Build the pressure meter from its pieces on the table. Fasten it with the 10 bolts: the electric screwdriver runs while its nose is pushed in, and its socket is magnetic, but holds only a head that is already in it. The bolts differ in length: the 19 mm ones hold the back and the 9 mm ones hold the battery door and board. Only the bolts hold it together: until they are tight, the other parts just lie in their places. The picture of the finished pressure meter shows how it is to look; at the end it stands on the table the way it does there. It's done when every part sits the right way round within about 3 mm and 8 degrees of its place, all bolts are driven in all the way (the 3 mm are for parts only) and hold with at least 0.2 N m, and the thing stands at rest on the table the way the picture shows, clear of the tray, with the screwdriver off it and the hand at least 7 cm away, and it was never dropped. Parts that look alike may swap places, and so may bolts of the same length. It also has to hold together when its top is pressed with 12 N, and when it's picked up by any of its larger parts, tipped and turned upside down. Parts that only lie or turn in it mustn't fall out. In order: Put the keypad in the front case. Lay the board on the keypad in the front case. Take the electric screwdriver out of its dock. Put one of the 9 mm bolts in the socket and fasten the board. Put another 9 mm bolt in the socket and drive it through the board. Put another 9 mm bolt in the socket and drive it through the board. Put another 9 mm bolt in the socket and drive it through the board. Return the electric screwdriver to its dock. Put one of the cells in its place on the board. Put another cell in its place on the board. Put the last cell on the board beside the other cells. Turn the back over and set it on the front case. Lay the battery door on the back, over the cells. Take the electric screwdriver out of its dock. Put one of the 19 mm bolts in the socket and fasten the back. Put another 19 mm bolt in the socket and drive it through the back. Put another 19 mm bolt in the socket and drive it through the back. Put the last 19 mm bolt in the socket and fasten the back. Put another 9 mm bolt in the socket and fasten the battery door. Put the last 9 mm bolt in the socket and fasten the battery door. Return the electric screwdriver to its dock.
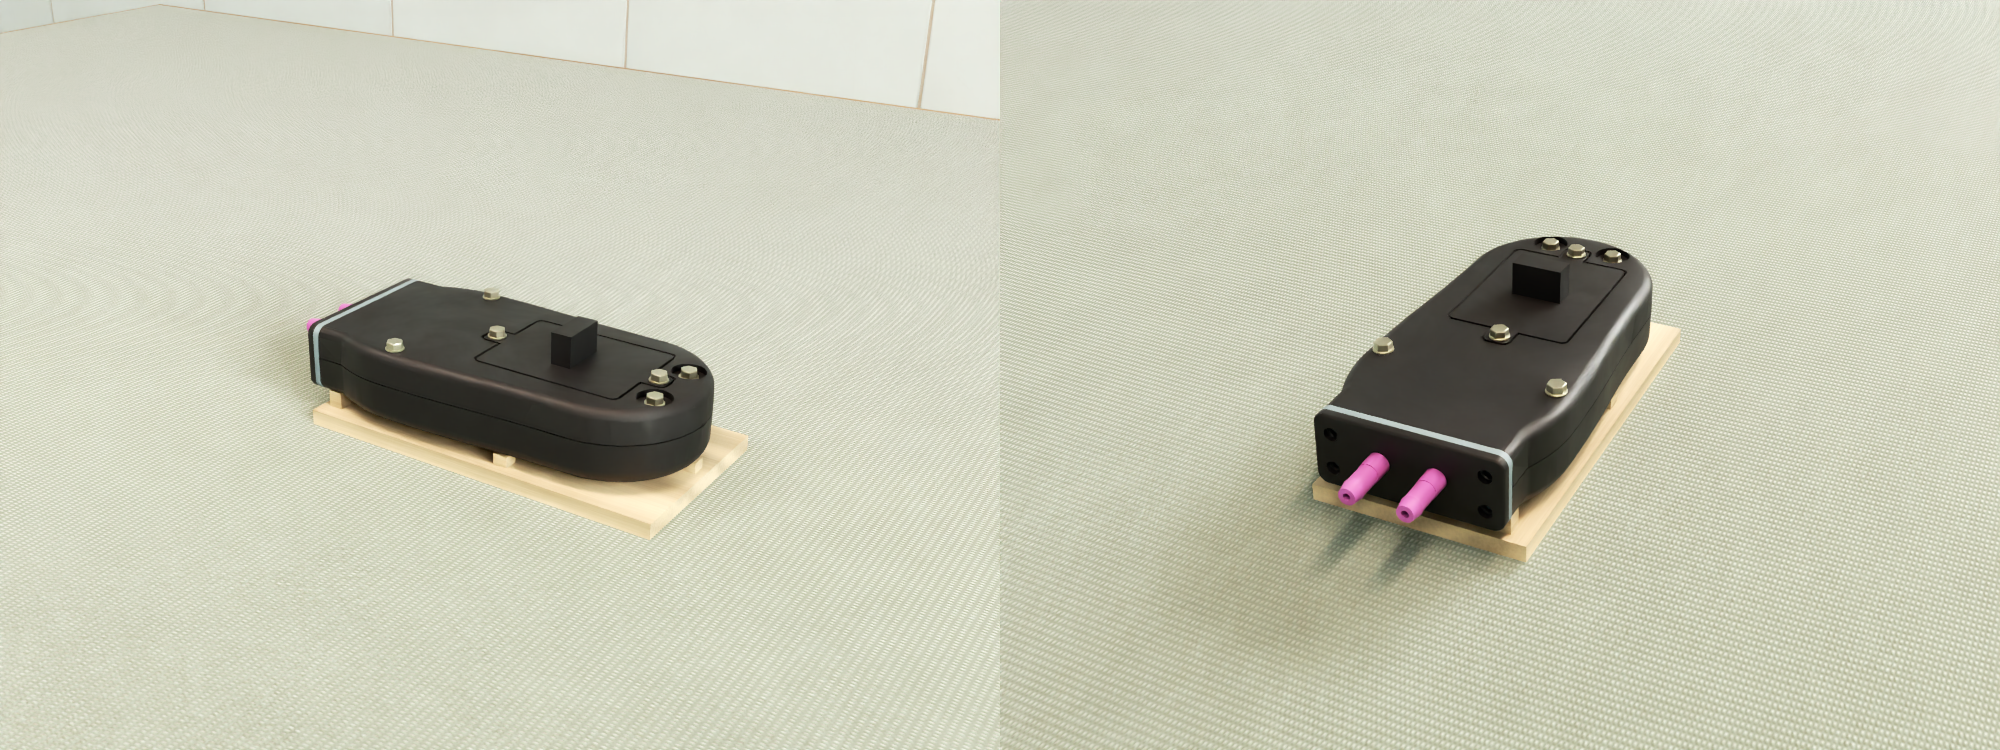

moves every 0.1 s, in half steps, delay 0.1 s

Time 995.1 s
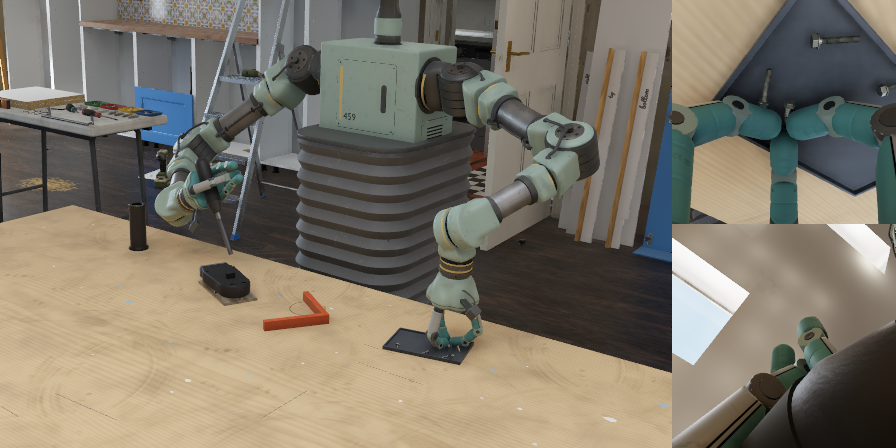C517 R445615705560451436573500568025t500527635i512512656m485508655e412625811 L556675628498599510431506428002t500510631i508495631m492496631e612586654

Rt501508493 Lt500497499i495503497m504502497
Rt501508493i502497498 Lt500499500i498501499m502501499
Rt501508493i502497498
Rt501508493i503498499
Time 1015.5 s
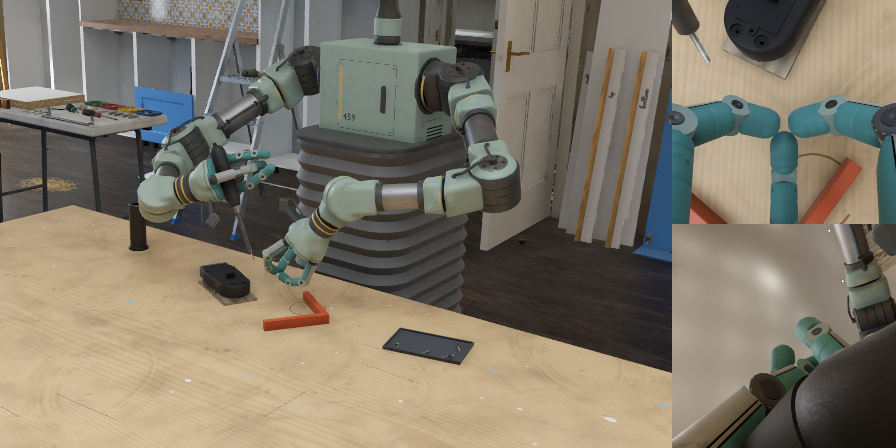C517 R461604675588462472534509594025t500527635i512512655m484508655e414613761 L471660676442579521511482598007t500512633i510494633m490494633e573602648

R451512469533538491500t502508493i500497500 L460522534489486498500
R453512470533536491500t502508493e480502545 L461520522
R453512470531536492500t502508493 L468518514
R455510468531536492500t502508493m500497500 L479512508498498500500
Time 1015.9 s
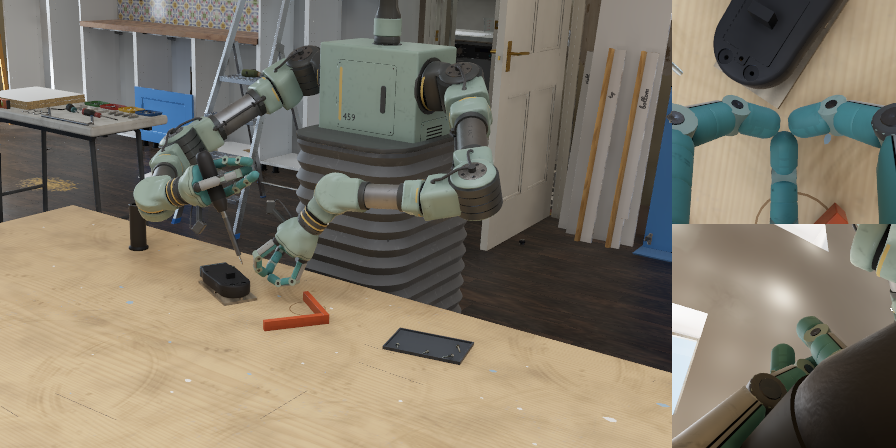C517 R454606670580463452549493587025t500527635i512512655m485508655e411614768 L465663680442580514505486599007t500512633i510494633m490494633e565606650

R457516470531536492500t502508493
R462526471529534492500t502508493i500497500
R469540478525528493500t502508493
R481548485t502508493i500497499
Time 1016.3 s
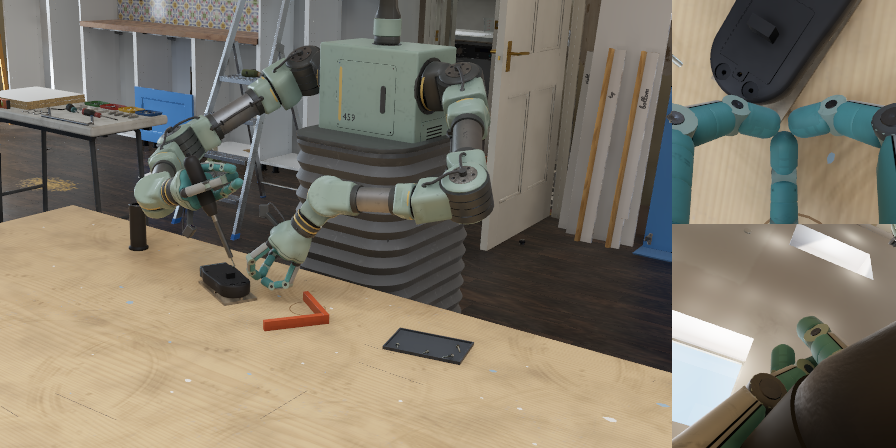C517 R446610664566469432564476573026t500527635i513513656m484508656e410616774 L463665681442580513504487599007t500512633i510494633m490494633e564607651

R491550494t502508493i501497500
R498542498t502508493i500497499
R502534502502502502500t502508493
Rt502508493
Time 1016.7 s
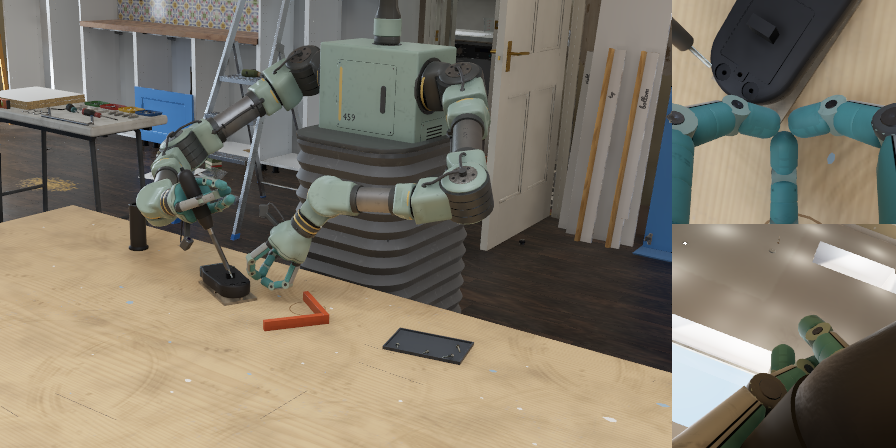C517 R445617663563471428567473569026t500527635i513512655m484508656e412619774 L463665681442580513504487599007t500512633i510494633m490494633e564607651

Rt502508493i499496499
R502500502t502508493i501497500
Rt502508493
Rt502508493
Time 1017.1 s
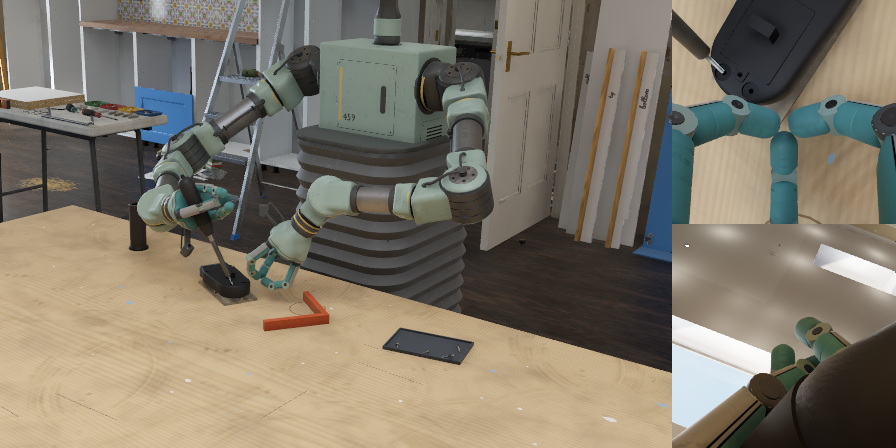C517 R445619663563471428567473569025t500527635i512512655m485508656e412619774 L463665681442580513505487599007t500512633i510494633m490494633e564607651

Rt502508493
Rt502508493i500497500
Rt502508493
Rt502508493
Rt502508493i499497500m502496499
Rt502508493
Rt502508493
Rt502508493
Rt502508493
Rt502508493m500497499
